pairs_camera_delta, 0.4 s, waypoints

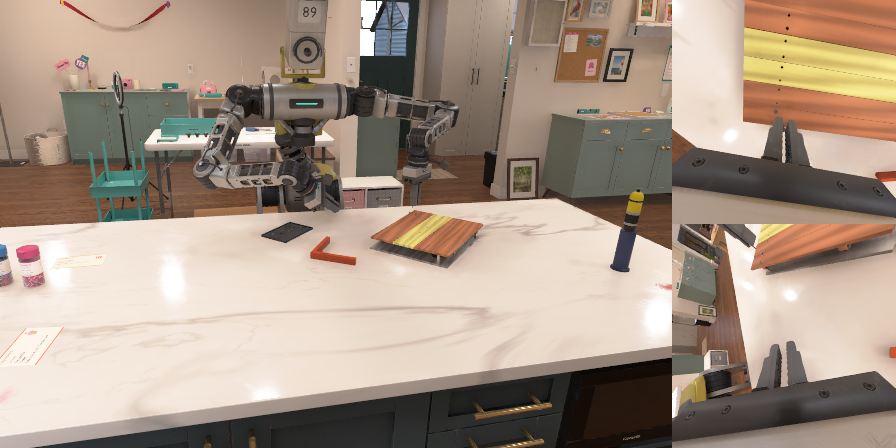R -4 -55 1548, 63 45 63, 2 80 -59, 9. L 258 -74 1592, -3 94 34, -61 25 -75, 6. Base. Camera 559, 2 -94 -34

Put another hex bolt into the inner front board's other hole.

R: position x=-75 y=+14 z=-5 rotation rx=+5.1 ry=+12.6 rz=+34.2 grip=+1 | L: position x=+27 y=+18 z=+11 rotation rx=+0.4 ry=-3.6 rz=-1.7 grip=-6 | base forward=+0 left=+0 turn_left=+0.0
